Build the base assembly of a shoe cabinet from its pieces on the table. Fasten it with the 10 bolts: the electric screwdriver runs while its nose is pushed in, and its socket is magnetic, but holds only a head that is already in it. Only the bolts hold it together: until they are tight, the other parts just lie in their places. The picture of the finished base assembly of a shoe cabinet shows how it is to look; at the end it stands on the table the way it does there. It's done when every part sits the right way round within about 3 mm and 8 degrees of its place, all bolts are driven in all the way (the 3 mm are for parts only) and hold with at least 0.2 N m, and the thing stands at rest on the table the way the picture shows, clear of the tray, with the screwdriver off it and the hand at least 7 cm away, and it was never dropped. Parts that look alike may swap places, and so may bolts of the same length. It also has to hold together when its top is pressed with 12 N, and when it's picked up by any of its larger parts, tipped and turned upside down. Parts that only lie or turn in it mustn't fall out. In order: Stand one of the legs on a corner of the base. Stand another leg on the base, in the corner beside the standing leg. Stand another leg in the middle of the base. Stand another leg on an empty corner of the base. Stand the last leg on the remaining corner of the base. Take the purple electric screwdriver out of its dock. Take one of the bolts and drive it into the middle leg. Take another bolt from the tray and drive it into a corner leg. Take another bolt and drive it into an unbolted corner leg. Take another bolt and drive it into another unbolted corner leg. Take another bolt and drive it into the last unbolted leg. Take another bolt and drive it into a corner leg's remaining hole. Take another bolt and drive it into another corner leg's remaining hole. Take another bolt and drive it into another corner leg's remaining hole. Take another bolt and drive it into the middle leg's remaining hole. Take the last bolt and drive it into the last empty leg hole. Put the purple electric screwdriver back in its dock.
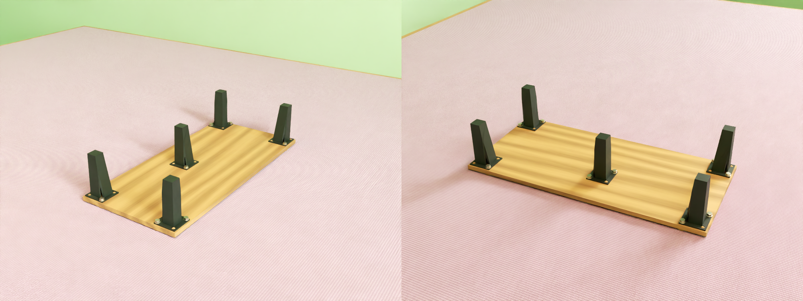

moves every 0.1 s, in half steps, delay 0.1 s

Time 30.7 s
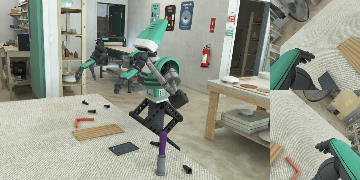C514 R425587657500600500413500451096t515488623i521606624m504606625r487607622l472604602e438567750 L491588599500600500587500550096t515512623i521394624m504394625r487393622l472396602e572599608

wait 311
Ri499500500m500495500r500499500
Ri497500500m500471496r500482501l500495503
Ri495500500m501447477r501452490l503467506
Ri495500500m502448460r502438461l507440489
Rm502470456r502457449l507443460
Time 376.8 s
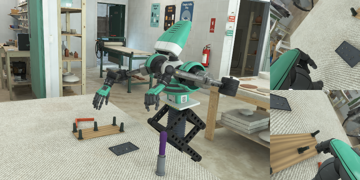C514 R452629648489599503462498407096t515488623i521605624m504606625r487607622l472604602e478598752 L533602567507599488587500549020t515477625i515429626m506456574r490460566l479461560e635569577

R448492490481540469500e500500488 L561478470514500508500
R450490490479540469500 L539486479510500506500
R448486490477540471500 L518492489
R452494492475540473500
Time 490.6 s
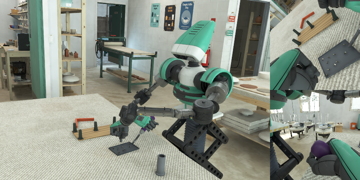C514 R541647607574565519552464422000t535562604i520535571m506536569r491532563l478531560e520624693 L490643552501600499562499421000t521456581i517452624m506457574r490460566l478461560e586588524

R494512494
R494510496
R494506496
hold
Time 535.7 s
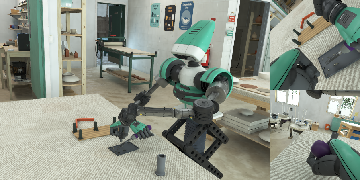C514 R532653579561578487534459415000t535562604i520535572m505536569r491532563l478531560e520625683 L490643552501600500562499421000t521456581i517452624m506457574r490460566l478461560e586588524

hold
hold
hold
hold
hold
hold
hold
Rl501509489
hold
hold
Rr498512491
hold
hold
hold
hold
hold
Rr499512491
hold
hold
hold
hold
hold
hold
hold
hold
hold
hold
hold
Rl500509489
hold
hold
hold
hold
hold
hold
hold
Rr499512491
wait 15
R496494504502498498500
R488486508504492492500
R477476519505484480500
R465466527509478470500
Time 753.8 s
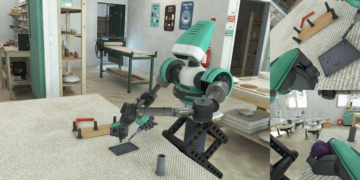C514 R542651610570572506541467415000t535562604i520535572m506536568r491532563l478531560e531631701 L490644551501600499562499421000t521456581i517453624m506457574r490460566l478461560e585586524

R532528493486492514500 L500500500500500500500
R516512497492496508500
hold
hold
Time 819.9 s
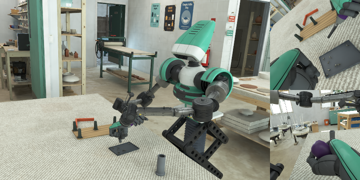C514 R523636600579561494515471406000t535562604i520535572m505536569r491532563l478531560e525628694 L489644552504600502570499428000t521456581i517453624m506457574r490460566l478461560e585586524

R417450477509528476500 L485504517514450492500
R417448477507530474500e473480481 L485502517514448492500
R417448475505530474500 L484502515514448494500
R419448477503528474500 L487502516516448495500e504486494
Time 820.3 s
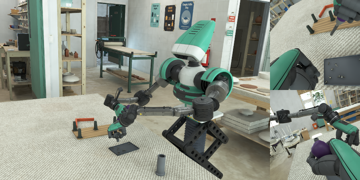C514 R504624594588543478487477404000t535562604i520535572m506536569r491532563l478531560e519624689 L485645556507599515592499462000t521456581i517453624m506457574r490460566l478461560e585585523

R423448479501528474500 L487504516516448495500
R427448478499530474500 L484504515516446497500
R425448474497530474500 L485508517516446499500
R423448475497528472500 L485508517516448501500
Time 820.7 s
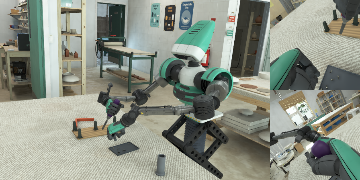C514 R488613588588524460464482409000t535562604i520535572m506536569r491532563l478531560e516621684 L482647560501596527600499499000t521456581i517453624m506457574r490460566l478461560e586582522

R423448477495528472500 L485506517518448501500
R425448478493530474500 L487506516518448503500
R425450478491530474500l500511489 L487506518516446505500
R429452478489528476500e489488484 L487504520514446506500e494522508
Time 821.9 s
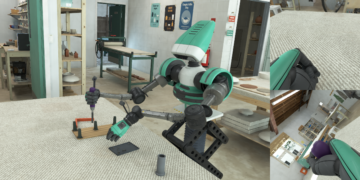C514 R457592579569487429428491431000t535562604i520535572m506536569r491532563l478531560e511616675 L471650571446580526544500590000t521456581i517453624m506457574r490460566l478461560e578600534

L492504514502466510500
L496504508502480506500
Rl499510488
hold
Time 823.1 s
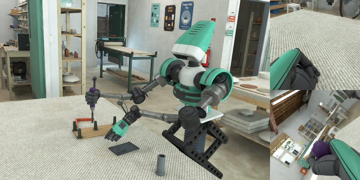C514 R457592579569487429428491431000t535562604i520535572m506536568r491532563l478531560e511616675 L469651572438577518528500596000t521456581i517453624m506457574r490460566l478461560e575603539

B509463500
B511451500
B513443500
B514440500
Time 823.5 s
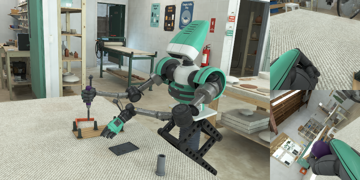C514 R448592589569487429428491431000t535562604i520535572m506536568r491532563l478531560e502616685 L460651583438577519528500596000t521456581i517453624m506457574r490460566l478461560e565603550

R500498500502500502500 B514441501
B513445501
B511454500
R504496498 B508465500
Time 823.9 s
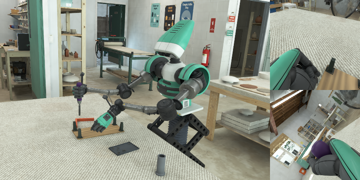C514 R431592608570487429428491431000t535562604i520535572m506536568r491532563l478531560e485616704 L443651601439577518528500596000t521456581i517453624m506457574r490460566l478461560e548603568

Rl500511488 B504479500
hold
hold
hold
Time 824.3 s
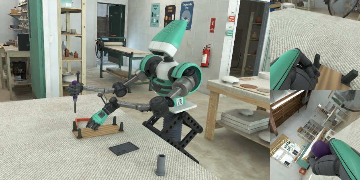C514 R424592616570487429428491431000t535562604i520535572m506536568r491532563l478531560e478616711 L436651609439577518528500596000t521456581i517453624m506457574r490460566l478461560e542603576

Rm500509488
hold
hold
hold
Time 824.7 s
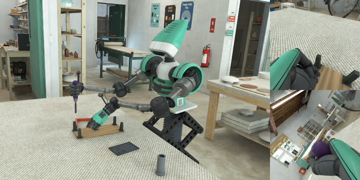C514 R424592616570487429428491431000t535562604i520535572m505536568r491532563l478531560e478616711 L437651609439577518528500596000t521456581i517453624m506457574r490460566l478461560e542603576

Rm501509488
hold
hold
Rl500511489
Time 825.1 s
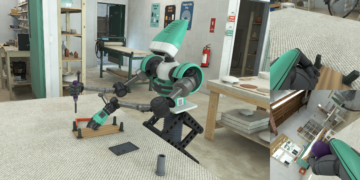C514 R425592615570487429428491431000t535562604i520535572m505536568r491532563l478531560e478616711 L437651609438577518528500596000t521456581i517453624m506457574r490460566l478461560e542603576

hold
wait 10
Rl499510488
R500504500
R500514502r498512492
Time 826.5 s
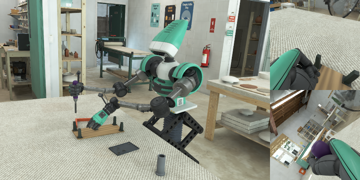C514 R424592615570487429428491431000t535562604i520535572m505536568r491532563l478531560e478616711 L437651609439577518528500596000t521456581i517453624m506457574r490460566l478461560e542603576

R500528502
R502538504
R502536504502500502500
R502524504
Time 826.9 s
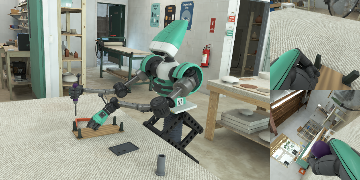C514 R424599616569487429428491431000t535562604i520535572m505536568r490532563l478531560e480617711 L437651609439577518528500596000t521456581i517453624m506457574r490460566l478461560e542603576

R502510502
hold
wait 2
R500498500r499512491
hold
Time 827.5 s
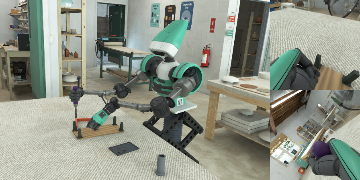C514 R424601616570488429428492431000t535562604i520535572m505536568r491532563l478531560e480618711 L437651609439577518528500596000t521456581i517453624m506457574r490460566l478461560e542603576

hold
hold
hold
Rl500511489
hold
hold
hold
hold
hold
hold
hold
hold
Rr499512492
hold
hold
hold
hold
hold
hold
hold
hold
hold
Rr499512491
Rm501509489
hold
hold
Rl500510488
hold
Rm501509488
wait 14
Rl499510488
hold
hold
hold
hold
hold
hold
hold
Rl500511489
hold
hold
hold
hold
Ri501510482
Rm501509487
hold
hold
hold
hold
hold
Ri502510483
hold
Rm500509488
hold
hold
hold
hold
Rm501509488r498512491
hold
hold
hold
hold
hold
hold
Rr499512492
hold
hold
Rl500510488
Ri502510483
hold
hold
hold
hold
hold
hold
hold
hold
hold
hold
hold
Rm501509488
hold
Rr499512491
hold
hold
hold
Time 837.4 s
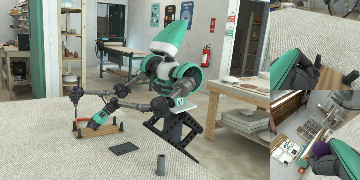C514 R424601616570488429428492431000t535562604i520535571m505536568r491532563l478531560e480618711 L437651609439577518528500596000t521456581i517453624m506457574r490460566l478461560e542603576

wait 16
Rl499511489
hold
hold
hold
hold
hold
Ri502510484r499512492
hold
hold
hold
hold
hold
Rl500511488
hold
hold
hold
hold
hold
hold
hold
hold
Rr499511491
hold
hold
hold
hold
hold
Ri502510483
hold
hold
hold
Rr498512492
hold
hold
hold
hold
hold
Rl499510489
hold
Rr499512491
hold
hold
hold
hold
hold
R502500502
R506508504
R510520508l500511488
R510532506
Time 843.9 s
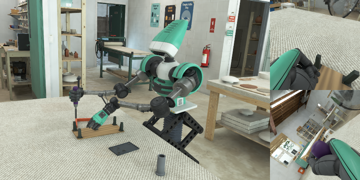C514 R425602617570488429428492431000t536562604i520535571m506536568r491532563l478531560e480618711 L437651609439577518528500596000t521456581i517453624m506457574r490460566l478461560e542603576

R508538502
R504544498m500509489
R502546496
R500544496
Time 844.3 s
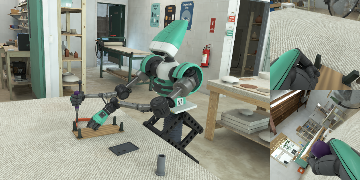C514 R426610617569488429428492431000t536562604i520535571m505536568r491532563l478531560e483621711 L437651609439577518528500596000t521456581i517453624m506457574r490460566l478461560e542603576

R500538498
R500526498
R500516498r499512492
Rm501509488
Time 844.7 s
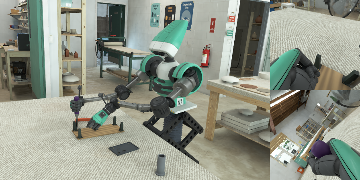C514 R426619616570488429428491431000t536562604i520535572m505536569r491532563l478531560e483620707 L437651609439577518528500596000t521456581i517453624m506457574r490460566l478461560e542603576

hold
R502498500
hold
hold
hold
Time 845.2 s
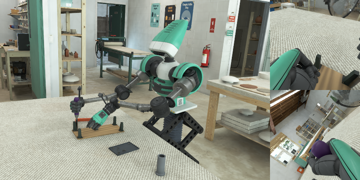C514 R426620616570488429428492431000t536562604i520535571m505536568r491532563l478531560e483620707 L437651609439577518528500596000t521456581i517453624m506457574r490460566l478461560e542603576

hold
hold
hold
hold
hold
hold
hold
Rr499511491
Rm501509488
hold
hold
hold
hold
hold
hold
hold
hold
hold
Rr499512492
hold
hold
hold
hold
hold
hold
hold
hold
hold
hold
hold
Ri501510483
hold
hold
hold
hold
hold
hold
Ri502510483l499511489
hold
hold
Rr498511491
hold
hold
hold
hold
hold
Rr499512491
hold
hold
Rm501509487
Rl500511488
hold
hold
hold
Rr499512492
hold
hold
hold
hold
hold
hold
hold
hold
hold
Ri502510483
Rl499510488
Rm500509488
hold
hold
Rm501509488
hold
Rl500511488
hold
hold
hold
hold
Rr499512491
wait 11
R500498500
hold
R500498498
R498498498
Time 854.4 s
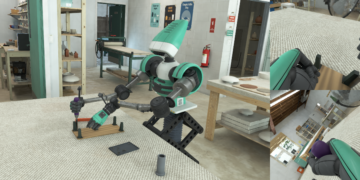C514 R426620616570488429428492431000t535562604i520535571m505536568r491532563l478531560e483620707 L437651609439577518528500596000t521456581i517453624m506457574r490460566l478461560e542603576

R498498498
hold
R500496498
hold
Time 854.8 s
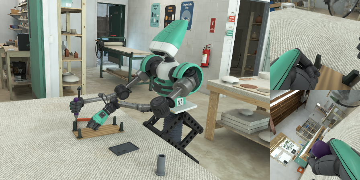C514 R425620616570488429428492431000t535562604i520535571m505536568r491532563l478531560e482619706 L437651609439577518528500596000t521456581i517453624m506457574r490460566l478461560e542603576

hold
hold
Rl500511489
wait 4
Ri503510484
hold
Rr499512492
hold
hold
Ri502510483
hold
hold
hold
Rm501509489
Rl499510488
hold
Ri501510483
hold
Rr498511491
Rm501509488
hold
hold
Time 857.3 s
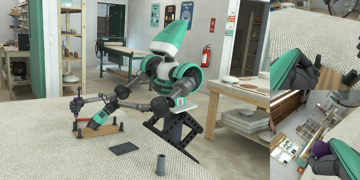C514 R425620616570488429428492431000t535562604i520535572m506536569r491532563l478531560e482619706 L437651609439577518528500596000t521456581i517453624m506457574r490460566l478461560e542603576

hold
hold
hold
hold
hold
Rr499512492
Ri502510483
hold
Rl500511488
hold
hold
hold
hold
Rr499512491
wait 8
Rm500509488
hold
hold
hold
hold
Rl500511489
hold
hold
hold
hold
Rm501509487
hold
hold
hold
hold
Rr499512492
hold
Rm501509488l499510488
hold
hold
hold
hold
hold
hold
Ri503510483
hold
hold
Ri502510483
hold
hold
Rr499511491
hold
hold
hold
Rl500511489
hold
hold
hold
hold
Ri501510483
hold
hold
hold
hold
hold
hold
Rr498512492
Ri502510483
hold
hold
hold
hold
Rr499512492
hold
hold
hold
hold
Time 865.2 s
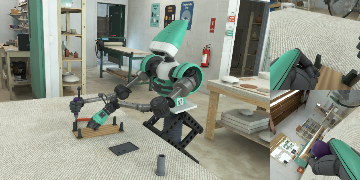C514 R425620616570488429428492431000t535562604i520535572m506536568r491532563l478531560e482619706 L437651609439577518528500596000t521456581i517453624m506457574r490460566l478461560e542603576

hold
hold
hold
Rr499511491
Rl500510488
hold
hold
hold
hold
Rm500509488
hold
hold
hold
Rr499512492
hold
hold
Rm501509488
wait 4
R502494504
R504488508
R504474508
R502454504
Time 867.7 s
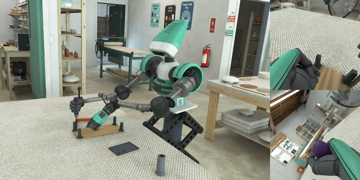C514 R425619616570488429428492431000t535562604i520535572m505536568r491532563l478531560e483620707 L437651609439577518528500596000t521456581i517453624m506457574r490460566l478461560e542603576

R502436502e495498522
R502428504l499511489
R502436506
R502450504
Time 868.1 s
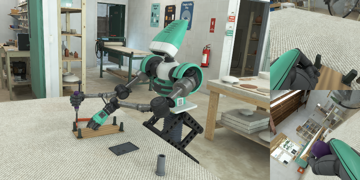C514 R426608617569488429428492431000t535562604i520535571m505536568r491532563l478531560e482620711 L437651609439577518528500596000t521456581i517453624m506457574r490460566l478461560e542603576

R502472502
R502488502
R500496502
hold
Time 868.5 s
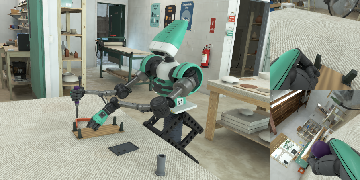C514 R426601618569488429428492431000t535562604i520535571m505536568r491532563l478531560e481619713 L437651609439577518528500596000t521456581i517453624m506457574r490460566l478461560e542603576

hold
hold
hold
Rr499511491
hold
Rm501509489
hold
hold
Rl500510488
hold
hold
hold
hold
Rm501509488
hold
Ri503510483r499512492
hold
hold
Ri502510483
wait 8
Rl500511489
hold
Ri501510483
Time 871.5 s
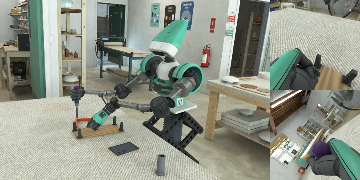C514 R426601618570488429428492431000t535562604i519535572m505536568r490532563l478531560e481619713 L437651609439577518528500596000t521456581i517453624m506457574r490460566l478461560e542603576

Rr498511491
hold
Rm500509488
hold
hold
Ri502510483
hold
Rm501509488
Rr499512492
hold
hold
Rl499510488
hold
hold
hold
hold
hold
hold
hold
hold
hold
hold
hold
Rr499511491l500511488
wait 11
Rr500512492
hold
hold
Rm501509487
hold
Ri502510483r499512491
hold
hold
Rr498512492
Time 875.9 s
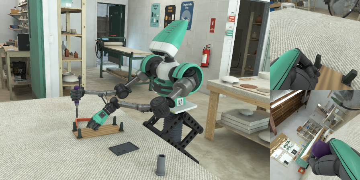C514 R426601618570488429428492431000t535562604i520535571m506536568r491532563l478531560e481619713 L437651609439577518528500596000t521456581i517453624m506457574r490460566l478461560e542603576

hold
Rm501509488
hold
hold
Rl500511489
hold
hold
hold
hold
hold
Rr499511491
Rl499510488
hold
hold
hold
hold
hold
hold
hold
hold
hold
Rm500509488l500511489
hold
hold
hold
hold
hold
Rr499512492
hold
Rm501509488
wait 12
Rm501509489r498512492
hold
hold
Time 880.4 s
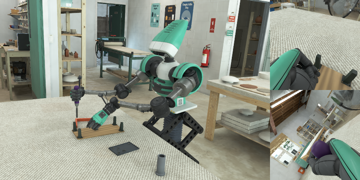C514 R426601618570488429428492431000t535562604i520535572m506536569r491532563l478531560e481619713 L437651609439577518528500596000t521456581i517453624m506457574r490460566l478461560e542603576

hold
hold
Rr499511491
hold
Rm501509488l499510488
hold
hold
hold
hold
hold
hold
hold
hold
hold
Rr499512492
Rl500511488
hold
hold
hold
hold
Rm500509488
hold
hold
hold
hold
Rm501509488
hold
hold
hold
hold
hold
hold
hold
hold
hold
hold
Rr499511491l500511489
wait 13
Rr499512492l499510488
Rm501509487
hold
hold
hold
hold
hold
hold
hold
Rm501509488
hold
hold
hold
hold
hold
Rl500511489
hold
hold
hold
Rr499511491
hold
Rm500509488
hold
hold
hold
hold
Rm501509488
hold
hold
hold
Rr498512492
hold
hold
hold
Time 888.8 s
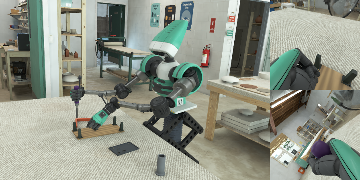C514 R426601618570488429428492431000t535562604i520535571m505536568r491532563l478531560e481619713 L437651609439577518528500596000t521456581i517453624m506457574r490460566l478461560e542603576

hold
hold
hold
hold
Rr499512491
hold
hold
hold
hold
Rl499510488
hold
hold
hold
hold
Rl500511488
Rm501509489r499512492
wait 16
Rr499511491
Rm500509488
Rl500511489
hold
Rm501509488
hold
hold
hold
hold
hold
hold
Rr499512492
hold
hold
hold
hold
Rl499510488 L502498498500504498500
L506496496498512496500
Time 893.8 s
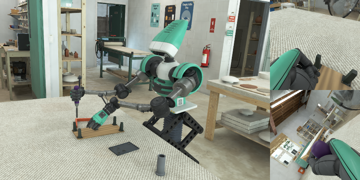C514 R426601618570488429428492431000t535562604i520535572m505536568r491532563l478531560e481619713 L437651609439577519529500596000t521456581i517453624m506457574r490460566l478461560e542603575

L508494492498526494500
L510492486496540490500
L509490482494548486500
Ri501510483 L511490482492550486500e525458461
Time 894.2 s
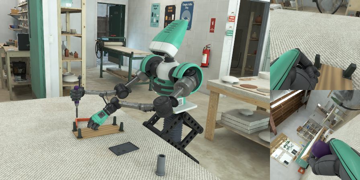C514 R426601618570488429428492431000t535562604i520535571m505536568r491532563l478531560e481619713 L439650607451582530552500585000t521456581i517453624m506457574r490460566l478461560e547598569

R504492502 L511490484490552486500
R508484504502498502500 L513490484488554488500
R526490511506490510500 L513490484488554488500
R553502518511480520500i502510483 L513490484488552490500
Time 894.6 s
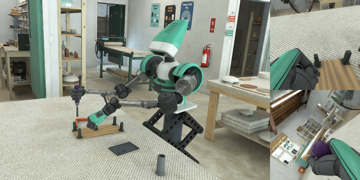C514 R428599619572491431430491429000t535562604i519535572m505536568r491532563l478531560e481619714 L442649604472588537580500560000t521456581i517453624m506457574r490460566l478461560e551590563

R573514524513472528500 L512490486488552490500e504458486
R583518525513468532500 L514490486486552492500
R585520527511466534500r499511491e499498532 L512490486484552495500
R585524529509466534500 L512492486484552497500
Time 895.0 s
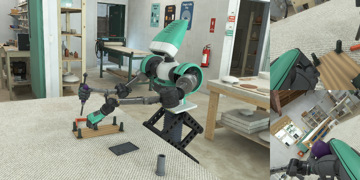C514 R443603623583509445446486417000t535562604i519535571m505536568r491532563l478531560e482620719 L445647601489593536595499531000t521456581i517453624m506457574r490460566l478461560e551584561

R585526529507466534500l500511488 L512492486484554499500
R587526531505466534500 L512492486484554499500
R587522531503464536500 L514492486484552501500
R591526531499464536500 L516492489484552503500
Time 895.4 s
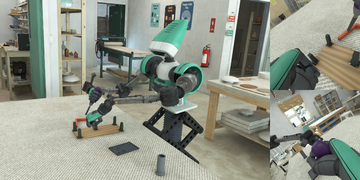C514 R463610631589534469474480405000t535562604i519535571m505536568r491532563l478531560e483621726 L448646597503597525599500490000t521456581i517453624m506457574r490460566l478461560e551582560

R595524531497466536500 L518492489482554503500
R597524531495466534500 L518490489482554505500e494502504
R595522531491466534500 L516492489484552507500
R595526531489464534500e515508528 L516492487486552508500
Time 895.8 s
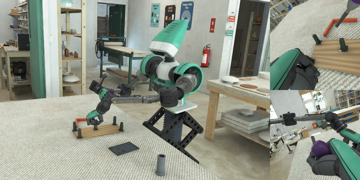C514 R480616637584552486499474403000t535562604i519535571m505536568r491532563l478531560e486623730 L451645594507599513591499458000t521456581i517453624m506457574r490460566l478461560e550583561

R595528529487464532500 L518496487486552508500
R593528527485466531500 L518494485488552510500
R593526525483466529500r498512492l500511489 L514494490490542508500
R593526525481466529500 L512496494492530506500
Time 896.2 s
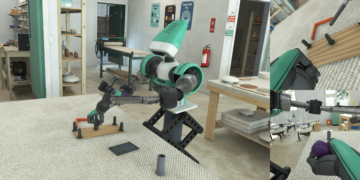C514 R499623643572569499529468410000t535562604i519535571m505536568r491532563l478531560e490625735 L454643591503600502569500428000t521456581i517453624m506457574r490460566l478461560e550585562

R579538521481470525500i502510483 L508496498496518504500
R553556516485478517500 L504498498
R526558509490488510500
R508544504496494506500
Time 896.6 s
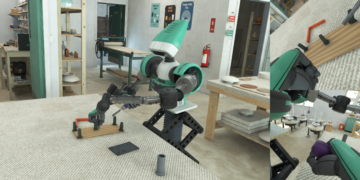C514 R513634648561579503550464421000t535562604i520535572m505536568r490532563l478532560e496629739 L455643591501600500561499421000t521456581i517453624m506457574r490460566l478461560e550585562

R500524502
hold
R500500500498500502500
Rr499511491
